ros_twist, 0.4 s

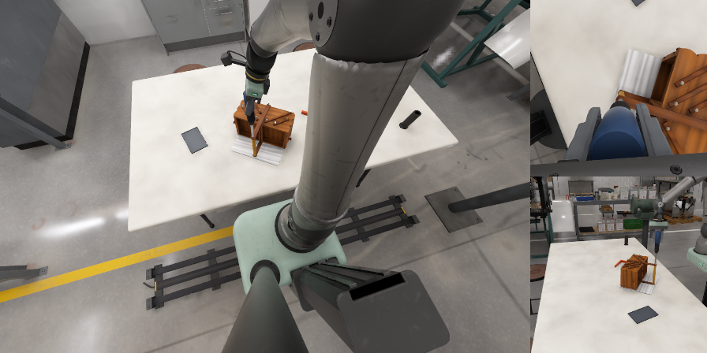R 458 60 333, 7 26 -96, 96 -26 0, 34. Base. Camera -11 134 799, 39 -11 -91, -28 -96 0

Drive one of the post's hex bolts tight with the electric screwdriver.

twist: {linear: {x: 0.000, y: 0.000, z: -0.001}, angular: {x: 0.00, y: 0.00, z: 0.00}}
gripper: {position: 0.024}
cmd_vel: {linear: {x: 0.000, y: 0.000}, angular: {z: 0.000}}
